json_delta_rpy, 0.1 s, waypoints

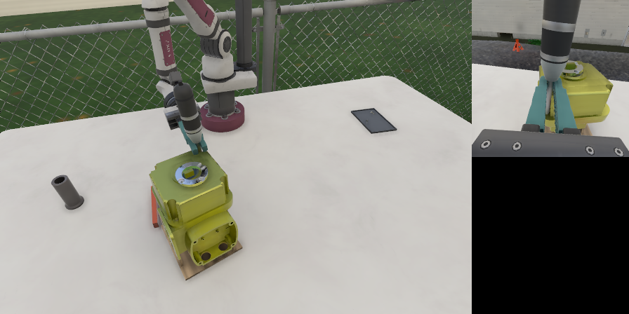R 409 -117 206, 97 19 -15, 18 -98 -7, 10. Camera 866 -125 561, -74 15 -65, 22 97 -4

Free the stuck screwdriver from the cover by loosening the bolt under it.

{"arm": {"position": {"x": 1.0, "y": -1.6, "z": 0.3}, "rotation": {"roll": -0.9, "pitch": -0.4, "yaw": 7.4}, "grip": 0.00}}
